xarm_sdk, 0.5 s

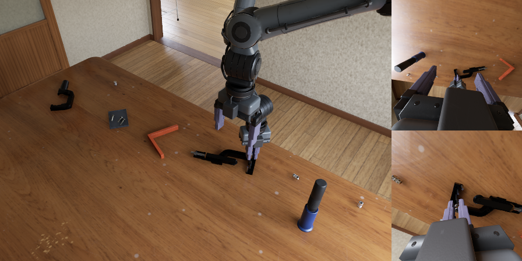R 310 -38 820, 0 0 -100, 74 -67 0, 13. L 497 -2 1078, 0 0 -100, 0 -100 0, 94. Base. Camera 1067 336 1664, -58 -48 -66, -64 77 0
right.set_servo_cartesian([310.0, -38.1, 819.9, 180.0, 0.0, 48.1])
right.set_gripper_position(116)
left.set_servo_cartesian([497.3, -1.8, 1077.6, 179.9, 0.1, -0.1])
left.set_gripper_position(850)
base.move(0.0, 0.0, 0.0)

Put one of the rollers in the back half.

right.set_servo_cartesian([309.6, -38.5, 812.4, 179.9, 0.1, 48.1])
right.set_gripper_position(0)
left.set_servo_cartesian([497.3, -1.8, 1077.5, 180.0, 0.0, -0.1])
base.move(-0.2, 0.1, 0.0)
